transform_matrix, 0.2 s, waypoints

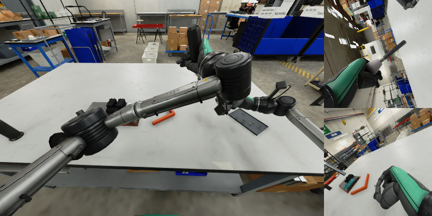R 578 -235 100, -18 92 -34, 98 19 0, 0, tips 17 39 106, 19 52 108, 7 43 70, -10 41 63, -22 39 57. L 583 -55 283, 66 69 -29, -74 65 -16, 0, tips 16 -62 116, 22 -47 118, 5 -32 116, -10 -37 75, -23 -36 72. Base. Head 2 29. Camera 202 2 430, 72 2 -69, 3 -100 -1
right matrix: -0.065 0.982 -0.176 0.578 0.337 0.187 0.923 -0.235 0.939 0.001 -0.343 0.100; gripper: 0.000; thumb: 0.017 0.039 0.106; index: 0.019 0.052 0.108; middle: 0.007 0.043 0.070; ring: -0.010 0.041 0.063; little: -0.022 0.039 0.057
left matrix: -0.076 -0.745 0.663 0.583 -0.324 0.647 0.690 -0.055 -0.943 -0.163 -0.291 0.283; gripper: 0.000; thumb: 0.016 -0.062 0.116; index: 0.022 -0.047 0.118; middle: 0.005 -0.032 0.116; ring: -0.010 -0.037 0.075; little: -0.023 -0.036 0.072
base: 0.000 0.000 0.000
head: 0.027 0.505

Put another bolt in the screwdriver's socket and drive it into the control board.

right matrix: -0.050 0.972 -0.232 0.577 0.190 0.237 0.953 -0.209 0.980 0.003 -0.197 0.108; thumb: 0.017 0.040 0.105; index: 0.019 0.051 0.107; middle: 0.007 0.043 0.071; little: -0.021 0.039 0.057
left matrix: -0.080 -0.745 0.662 0.582 -0.329 0.646 0.688 -0.055 -0.941 -0.163 -0.297 0.284; gripper: 0.001; thumb: 0.024 -0.074 0.109; index: 0.019 -0.036 0.112; middle: 0.004 -0.031 0.115; ring: -0.010 -0.040 0.066; little: -0.021 -0.039 0.059
